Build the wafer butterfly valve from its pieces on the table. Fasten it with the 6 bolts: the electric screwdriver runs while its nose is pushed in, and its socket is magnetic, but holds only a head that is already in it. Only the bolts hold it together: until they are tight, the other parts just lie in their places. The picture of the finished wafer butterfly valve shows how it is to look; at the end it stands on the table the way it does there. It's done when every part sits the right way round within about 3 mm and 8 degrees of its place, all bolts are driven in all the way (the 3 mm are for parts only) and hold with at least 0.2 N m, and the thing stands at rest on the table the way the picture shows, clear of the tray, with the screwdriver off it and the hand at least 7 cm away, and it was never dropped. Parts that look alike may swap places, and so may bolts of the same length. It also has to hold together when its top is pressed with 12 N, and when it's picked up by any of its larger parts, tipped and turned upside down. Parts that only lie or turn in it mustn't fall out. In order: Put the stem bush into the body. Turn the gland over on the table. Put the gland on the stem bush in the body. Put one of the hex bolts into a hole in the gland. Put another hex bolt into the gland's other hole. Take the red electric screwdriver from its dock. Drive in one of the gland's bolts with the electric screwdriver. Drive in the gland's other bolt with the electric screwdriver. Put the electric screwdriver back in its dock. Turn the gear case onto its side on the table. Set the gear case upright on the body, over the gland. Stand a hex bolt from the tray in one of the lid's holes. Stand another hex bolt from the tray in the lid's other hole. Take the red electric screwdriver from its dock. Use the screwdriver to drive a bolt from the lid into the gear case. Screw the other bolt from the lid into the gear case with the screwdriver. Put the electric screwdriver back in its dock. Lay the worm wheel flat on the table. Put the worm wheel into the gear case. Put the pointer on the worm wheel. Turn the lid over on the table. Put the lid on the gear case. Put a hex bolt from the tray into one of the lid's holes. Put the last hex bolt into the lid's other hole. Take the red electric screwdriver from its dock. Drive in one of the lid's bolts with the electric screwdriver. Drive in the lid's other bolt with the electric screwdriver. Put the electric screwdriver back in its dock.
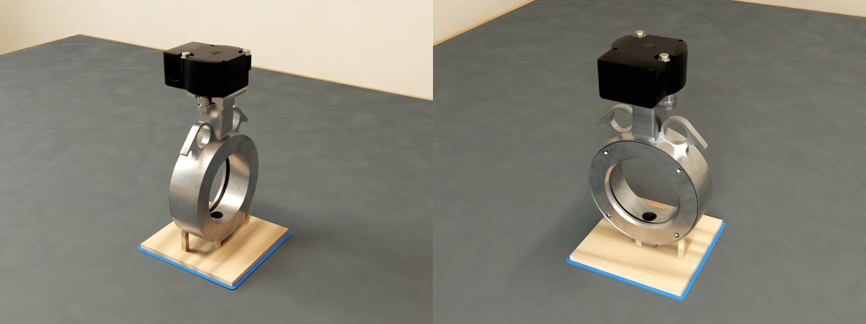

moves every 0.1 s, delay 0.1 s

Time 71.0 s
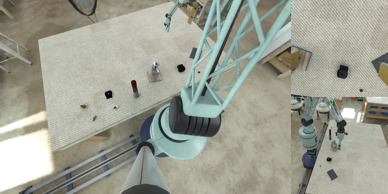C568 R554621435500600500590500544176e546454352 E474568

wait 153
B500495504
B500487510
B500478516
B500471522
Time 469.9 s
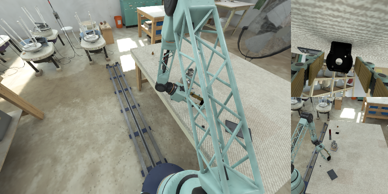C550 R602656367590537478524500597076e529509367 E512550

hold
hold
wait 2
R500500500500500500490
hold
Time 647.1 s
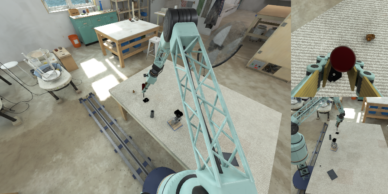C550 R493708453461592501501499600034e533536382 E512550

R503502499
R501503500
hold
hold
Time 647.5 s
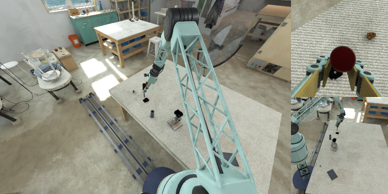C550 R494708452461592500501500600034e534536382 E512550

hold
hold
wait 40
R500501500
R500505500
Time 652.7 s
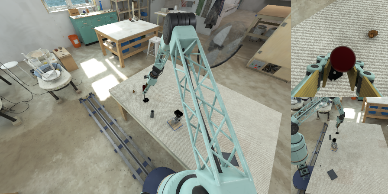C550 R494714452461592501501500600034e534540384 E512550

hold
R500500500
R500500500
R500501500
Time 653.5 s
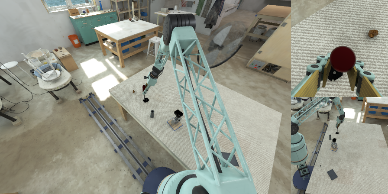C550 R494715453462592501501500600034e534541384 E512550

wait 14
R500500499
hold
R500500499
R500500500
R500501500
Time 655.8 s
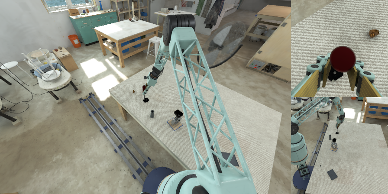C550 R494716452462592501501500600034e534541385 E512550

hold
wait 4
R500501500
R500502500
R500503500
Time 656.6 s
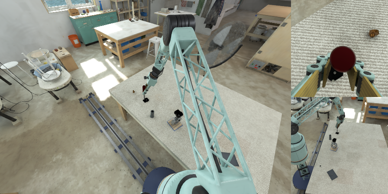C550 R494716452461592501501500600034e534541385 E512550

R500503500
R500503499
R500503499
R500504500
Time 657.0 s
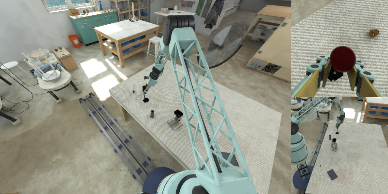C550 R494716452461592501501500600034e534542385 E512550

hold
hold
hold
R500504499
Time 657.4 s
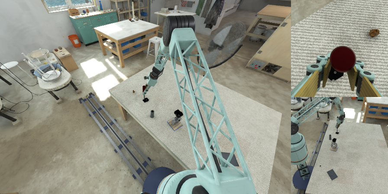C550 R494717453461592500501500600034e534542385 E512550

hold
R500503499
R500504499
hold
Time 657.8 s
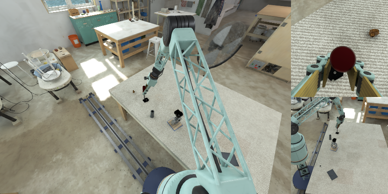C550 R494717453461592501501499600034e534542385 E512550

R500504500
hold
R499504500
R499504499
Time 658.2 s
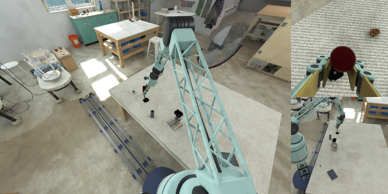C550 R494718453461592500501500600034e534543385 E512550

R500505499
hold
R500504500
hold
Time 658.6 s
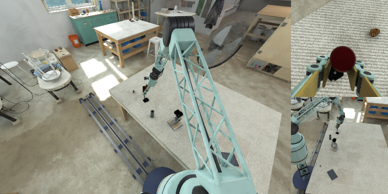C550 R494718452461592501501500600034e534543385 E512550

hold
hold
hold
hold
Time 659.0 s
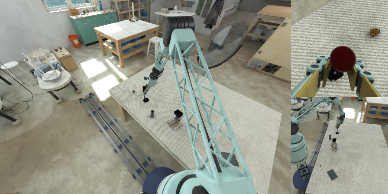C550 R494718453461592501501500600034e534543385 E512550

hold
hold
hold
hold
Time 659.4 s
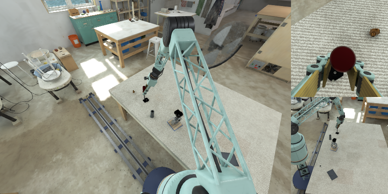C550 R494718453461592501501500600034e534543385 E512550

hold
hold
hold
hold
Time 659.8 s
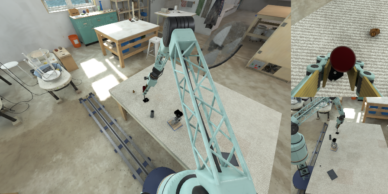C550 R494718453462592501501500600034e534543385 E512550

hold
hold
hold
hold
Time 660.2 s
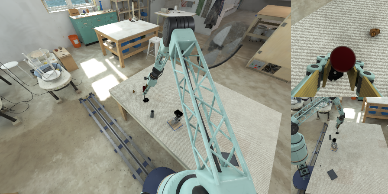C550 R494718453462592501501500600034e534543385 E512550

hold
hold
hold
hold
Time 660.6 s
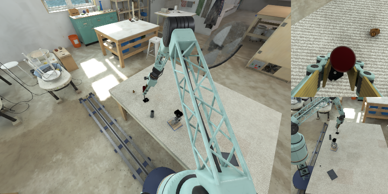C550 R494718453462592501501500600034e534543385 E512550

hold
hold
hold
hold
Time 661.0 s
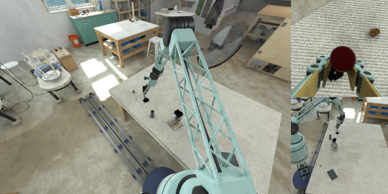C550 R494718453462592501501500600034e534543385 E512550

hold
hold
hold
R499499499
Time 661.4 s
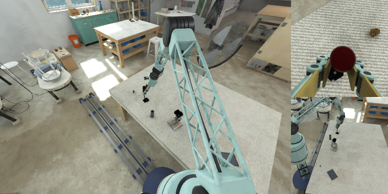C550 R494718453462592501501500600034e534543385 E512550

R500493499
R500487499
R499480500
R500466500
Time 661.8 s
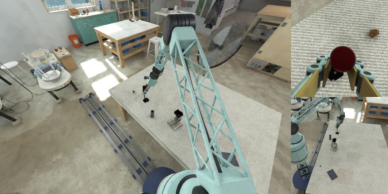C550 R494716452462592501501499600034e534540384 E512550

R500455499
R500449499499498500500
R500448499499497499500
R501451497498497499500
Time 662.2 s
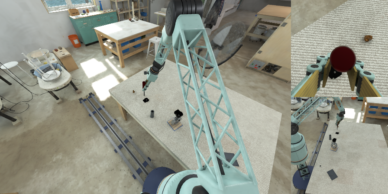C550 R494697452461592502501498600034e534527378 E512550

R502455494
R506461489499498500500
R511467483499497500500
R516474476499497500500
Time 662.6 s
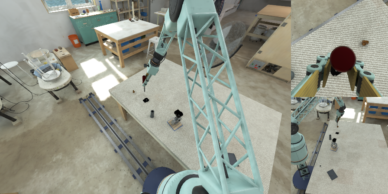C550 R495678449463593500498499600034e535512370 E512550

R520479469499497499500
R524485462499496499500
R526488458498496499500
R527490457498497499500
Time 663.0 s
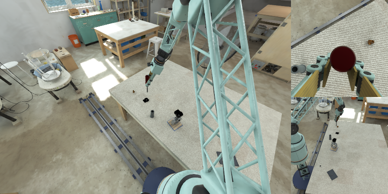C550 R504669436463593500493498600034e540499362 E512550

R527489456497496499500
R527489457497496499500
R527490459497496500500
R527491459497496500500
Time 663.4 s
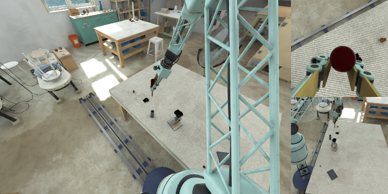C550 R515664417464593498489498599034e547488352 E512550

R527491457497496499500
R528492457498496499500
R530493458498496500500
R532493461497496500500
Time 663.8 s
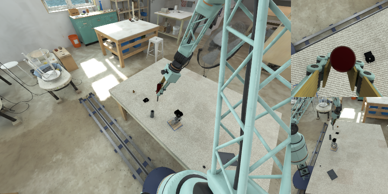C550 R527661399464593496485498599034e555480344 E512550

R534494463497496500500
R538497466497496500500
R542501470498497500500
R546504474498497500500
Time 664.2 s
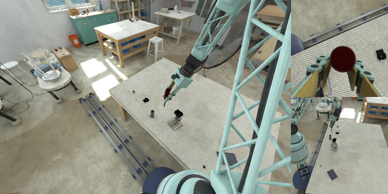C550 R542659383463593493480499598034e566475337 E512550

R547506477498496500500
R546507479
R543507481499498499500
R535507483
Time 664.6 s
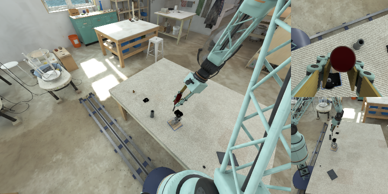C550 R562661372461592491476499597034e581475334 E512550

R526508487
R515508492
R507508496
R503505499
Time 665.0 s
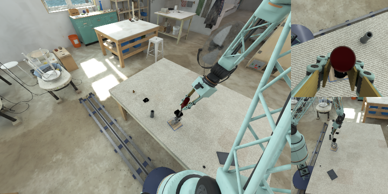C550 R574664366461592491475499597034e590477333 E512550

R501501500
hold
hold
hold
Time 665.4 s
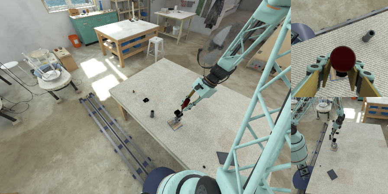C550 R574666366462592490475500597034e590478334 E512550

hold
hold
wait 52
R500501500
R500506500
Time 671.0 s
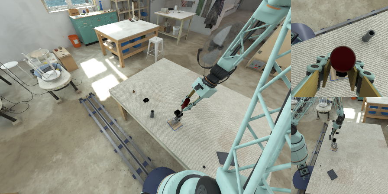C550 R574666366462592490475500597034e590478334 E512550

R500509499
R500509499
R500506499
R500504500
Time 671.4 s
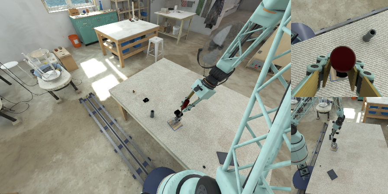C550 R574669366462592490475500597034e591481337 E512550

R501503500
R501503500
R501504500
hold
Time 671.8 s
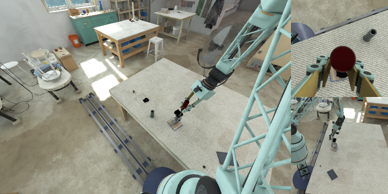C550 R574671366462592490475500597034e592482338 E512550

R500501500
R500500500
hold
R500500500
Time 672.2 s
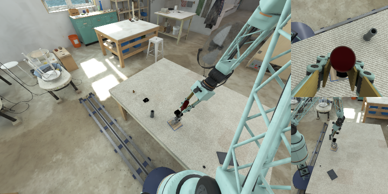C550 R575672366462592490475500597034e592482339 E512550

R500500500
hold
hold
hold
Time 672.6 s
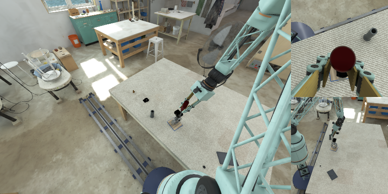C550 R575672366462592490475500597034e592483339 E512550

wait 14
R500500500
hold
R500501500
R500501500
R500501500
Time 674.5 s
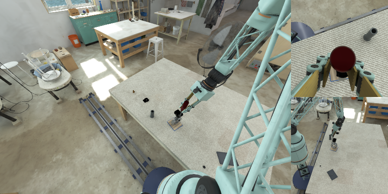C550 R574673366462592490475500597034e592483339 E512550

R500501501
R500501500
hold
R500500500
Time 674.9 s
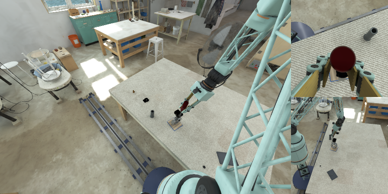C550 R574674366462592490475500597034e592484340 E512550

R500500500
hold
R500500500
R500500500
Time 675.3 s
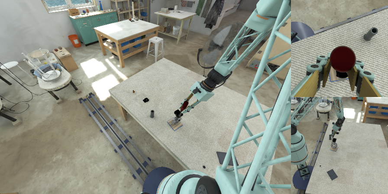C550 R574674366462592490475500597034e593484340 E512550

R501501501
hold
R500499500
R499499500500500500500
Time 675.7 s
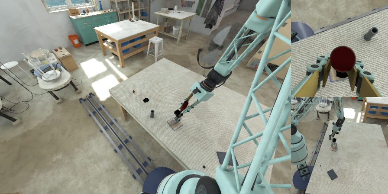C550 R575675366462592490475500597034e593485341 E512550

hold
R500499500
hold
hold
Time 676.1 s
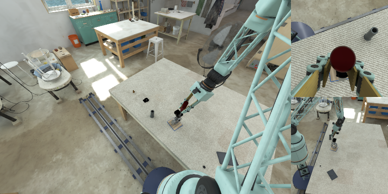C550 R574675366462592490475500597034e592484341 E512550

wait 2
R500500500
R500502500
R500504500
R500504500
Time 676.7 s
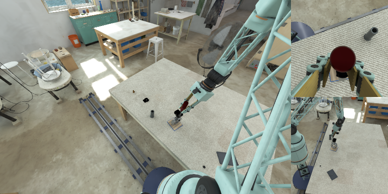C550 R574675366462592490475500597034e593485341 E512550

hold
hold
R500503500
hold
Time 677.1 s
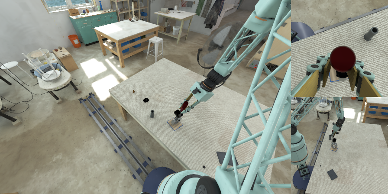C550 R574675366462592490475500597034e593485342 E512550

R500503500
hold
R499503500
hold
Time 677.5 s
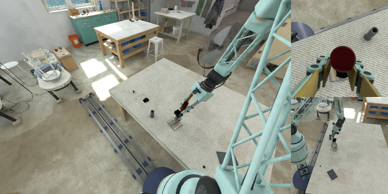C550 R575675366462592490475500597034e593485342 E512550

R500503500
hold
R500503500
hold
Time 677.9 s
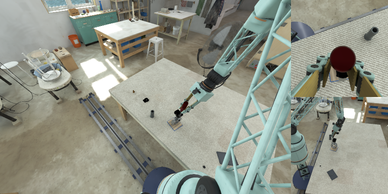C550 R574676366462592490475500597034e593486342 E512550

R500504500
hold
hold
hold
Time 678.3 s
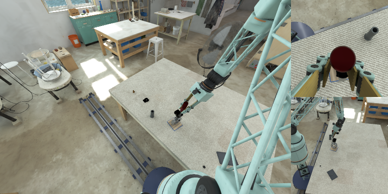C550 R575676366462592490475500597034e593486342 E512550

hold
R499503500
hold
hold
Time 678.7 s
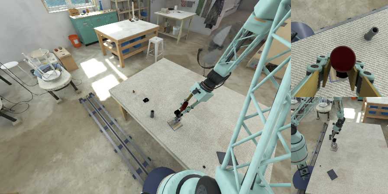C550 R574676366462592490475501597034e593486342 E512550

R500503499
hold
R500504500
hold
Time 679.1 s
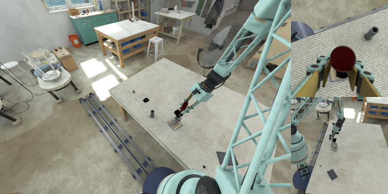C550 R574676366462592490475500597034e593486342 E512550

hold
hold
hold
R500504500
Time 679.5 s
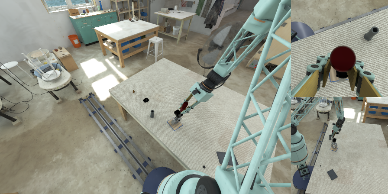C550 R574677366462592490475500597034e594486342 E512550

hold
hold
hold
hold
